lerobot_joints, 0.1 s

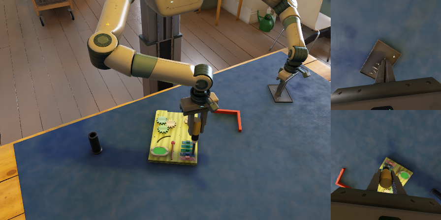R joints 72 39 -87 92 -105 83 65, 636 -235 939, 0 -1 -100, -20 -98 1, 34. L joints 34 53 -58 93 61 -79 -133, 505 397 776, -8 -2 -100, 22 -98 1, 2. Torso joints 845. Base. Camera 1207 -673 1736, -64 34 -69, 47 88 0
{"right_j1.pos": 72.1, "right_j2.pos": 38.8, "right_j3.pos": -87.1, "right_j4.pos": 91.5, "right_j5.pos": -104.7, "right_j6.pos": 82.5, "right_j7.pos": 65.1, "right_grip.pos": 27, "left_j1.pos": 33.7, "left_j2.pos": 52.5, "left_j3.pos": -58.1, "left_j4.pos": 92.5, "left_j5.pos": 61.5, "left_j6.pos": -78.9, "left_j7.pos": -133.4, "left_grip.pos": 1, "t1.pos": 845.3, "forward.pos": 0.0, "left.pos": 0.0, "turn_left.pos": 0.0}

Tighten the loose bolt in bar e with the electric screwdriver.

{"right_j1.pos": 71.6, "right_j2.pos": 39.0, "right_j3.pos": -87.1, "right_j4.pos": 91.7, "right_j5.pos": -104.9, "right_j6.pos": 81.7, "right_j7.pos": 65.1, "right_grip.pos": 0, "left_j1.pos": 33.7, "left_j2.pos": 52.5, "left_j3.pos": -58.1, "left_j4.pos": 92.5, "left_j5.pos": 61.5, "left_j6.pos": -79.0, "left_j7.pos": -133.4, "left_grip.pos": 0, "t1.pos": 844.9, "forward.pos": 0.0, "left.pos": 0.0, "turn_left.pos": 0.0}
